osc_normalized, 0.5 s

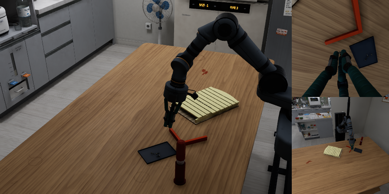R 611 24 74, 15 12 -98, -91 41 -8, 10. Base. Camera 192 1249 945, 34 -80 -49, -92 -39 -2

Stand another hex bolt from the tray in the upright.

[-0.050, -0.604, -0.003, -0.042, 0.083, -0.549, 0.87, 0.000, 0.000, 0.000]
